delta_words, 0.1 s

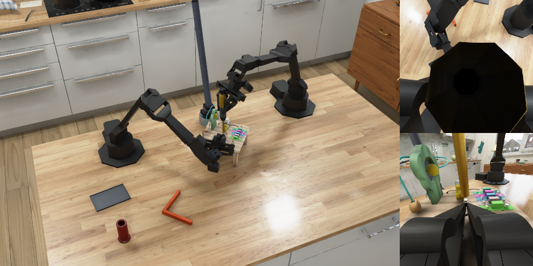R 87 1196 1459, 34 19 92, 94 0 -34, 2. L 80 1046 1456, -37 89 -27, -61 -1 80, 28. Camera 1310, -1 63 78, 100 1 0

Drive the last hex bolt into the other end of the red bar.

R tipaway 0 close 2 L right 0 close 5
